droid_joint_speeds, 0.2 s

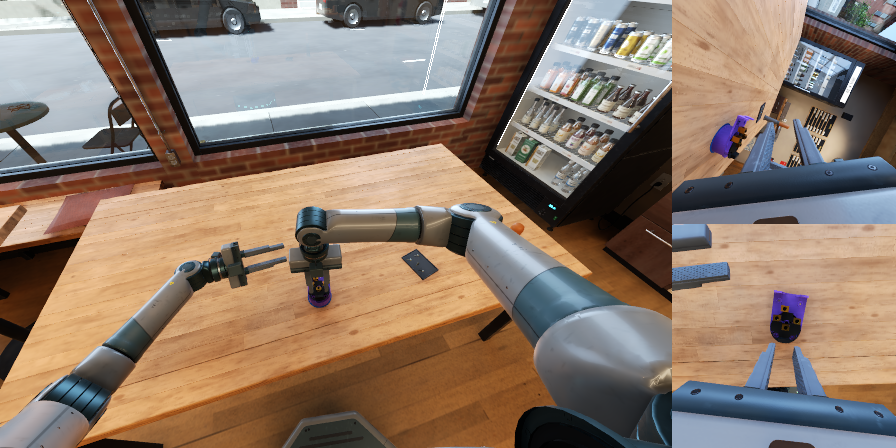R joints 64 18 -87 104 65 -91 -94, 508 -6 119, -1 0 -100, -2 -100 0, 32. L joints 24 32 -37 76 -49 53 -157, 633 103 138, 26 -96 -9, 51 6 86, 34. Torso joints 813. Base. Camera 136 -9 778, 68 -9 -73, -13 -99 0

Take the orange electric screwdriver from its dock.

[0.00, 0.00, 0.00, 0.00, 0.00, 0.00, 0.00, 0.75, 0.02, 0.08, -0.01, 0.19, -0.02, -0.09, 0.16, 0.73, 0.000, 0.000, 0.000, 0.00]
